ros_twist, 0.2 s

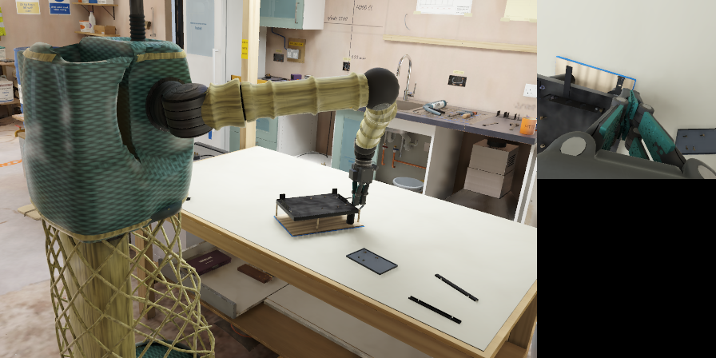R 797 -315 108, 0 0 -100, -40 -92 0, 0. Base. Camera -679 -1275 800, 67 66 -34, 71 -70 4

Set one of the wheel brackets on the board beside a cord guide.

twist: {linear: {x: -0.002, y: 0.000, z: -0.021}, angular: {x: 0.00, y: 0.00, z: 0.00}}
gripper: {position: 0.000}
cmd_vel: {linear: {x: 0.000, y: 0.000}, angular: {z: 0.00}}
